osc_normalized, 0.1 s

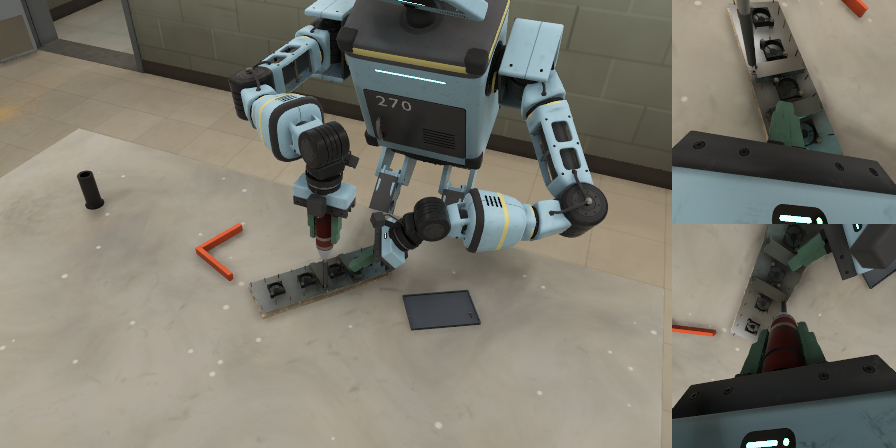R 576 -26 179, 0 -1 -100, -1 100 -1, 36. L 503 13 44, 26 -69 -67, -93 -36 0, 0. Base. Camera 1352 357 921, -70 -32 -64, -42 91 0

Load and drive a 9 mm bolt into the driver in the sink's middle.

[-0.005, -0.003, -0.003, 0.000, 0.000, 0.000, 0.51, 0.000, 0.000, 0.000, 0.000, 0.000, 0.000, 0.99, 0.000, 0.000, 0.000]
